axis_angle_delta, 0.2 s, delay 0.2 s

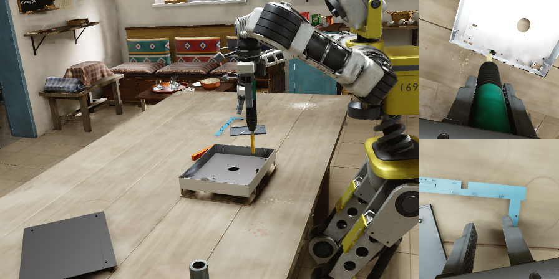R 473 -580 62, 23 -14 -96, 13 -98 17, 32. L 360 76 283, 0 0 -100, -10 -100 0, 31. Base. Camera 238 1359 647, 18 -92 -34, -98 -16 -7

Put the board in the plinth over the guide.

right position: -1.3 -3.3 0.6; rotation: 0.42 -0.58 -0.70 16.9
left position: 0.0 0.0 0.1; gripper: 0.0
base: 0.0 0.0 0.0
